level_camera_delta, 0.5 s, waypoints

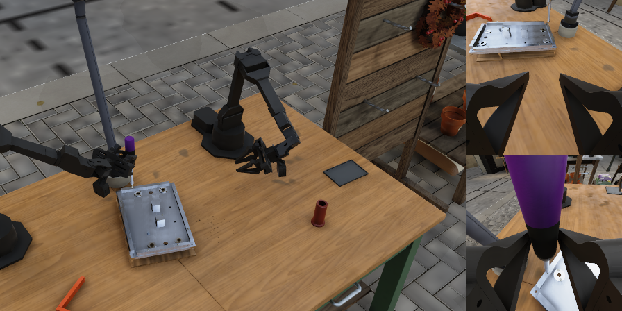R -255 1240 1507, 50 37 78, 84 0 -54, 31. L 107 1281 1535, -85 51 -10, -12 0 99, 40. Camera 2194, 4 63 78, 100 -7 0

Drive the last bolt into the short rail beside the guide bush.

R499504500500500500490 L500500500500500500500
